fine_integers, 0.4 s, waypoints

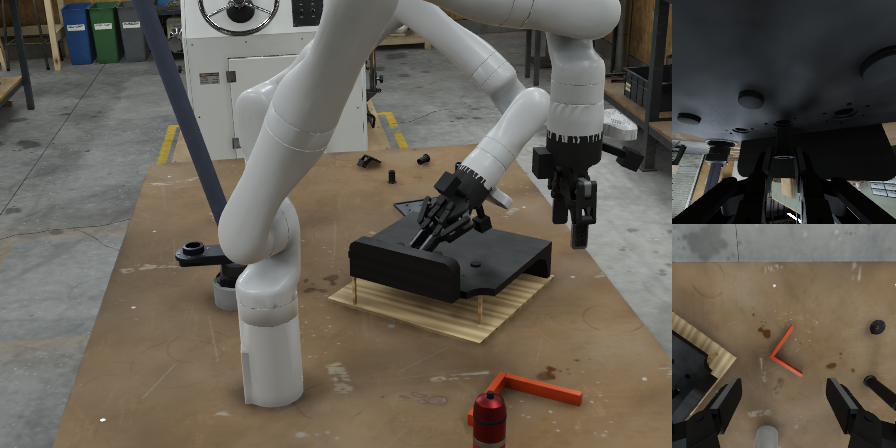R 499 -401 282, 0 0 -100, 0 -100 0, 85. L 345 -72 129, -68 -32 -66, 43 -90 0, 22. Camera 100 -1606 814, 5 92 -38, 100 -7 -4
49892,-40114,28161,31401,-36,3,8532,34521,-7209,12915,26376,6053,-12016,2204

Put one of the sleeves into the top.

49890,-40114,28162,31405,-35,18,8534,34583,-7079,12446,26328,5988,-11962,3
